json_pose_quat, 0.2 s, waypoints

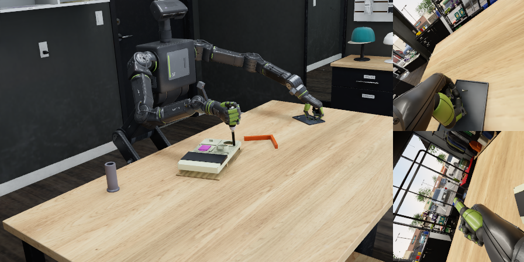R 732 -304 232, 82 56 14, 57 -78 -27, 0, tips 65 95 80, 22 34 70, 5 28 64, -11 27 63, -28 40 72. L 715 325 -2, 6 -3 -100, -96 -27 -5, 0, tips 17 -37 106, 18 -57 108, 7 -44 74, -10 -40 66, -21 -39 59. Base. Camera 1712 -1724 731, -62 71 -32, 76 64 -6
{"right": {"position": [0.732, -0.304, 0.232], "rotation": [0.318, -0.649, -0.104, -0.683], "gripper": 0.000, "thumb": [0.065, 0.095, 0.080], "index": [0.022, 0.034, 0.070], "middle": [0.005, 0.028, 0.064], "ring": [-0.011, 0.027, 0.063], "little": [-0.028, 0.040, 0.072]}, "left": {"position": [0.715, 0.325, -0.002], "rotation": [0.006, -0.796, 0.605, -0.032], "gripper": 0.000, "thumb": [0.017, -0.037, 0.106], "index": [0.018, -0.057, 0.108], "middle": [0.007, -0.044, 0.074], "ring": [-0.010, -0.040, 0.066], "little": [-0.021, -0.039, 0.059]}, "base": [0.000, 0.000, 0.000]}

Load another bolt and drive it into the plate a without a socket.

{"right": {"position": [0.736, -0.310, 0.233], "rotation": [0.331, -0.650, -0.089, -0.678], "thumb": [0.064, 0.096, 0.080], "index": [0.022, 0.036, 0.065], "middle": [0.005, 0.033, 0.058], "ring": [-0.011, 0.030, 0.059], "little": [-0.028, 0.040, 0.071]}, "left": {"position": [0.714, 0.325, -0.003], "rotation": [0.005, -0.796, 0.605, -0.031], "gripper": 0.001, "thumb": [0.017, -0.039, 0.107], "index": [0.019, -0.052, 0.108]}}
